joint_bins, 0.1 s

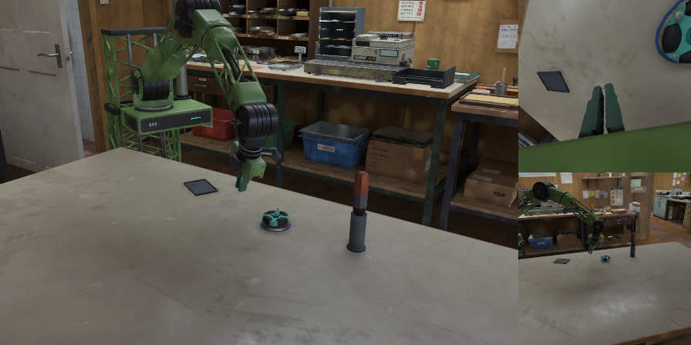R joints 8 60 66 -2 76 -95, 977 -135 73, -38 3 -92, 92 -4 -38, 6. Torso joints 607. Base. Camera 2041 -806 599, -77 53 -35, 57 82 0

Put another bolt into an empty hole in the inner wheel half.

130 134 112 141 135 106 0 128 128 128 128
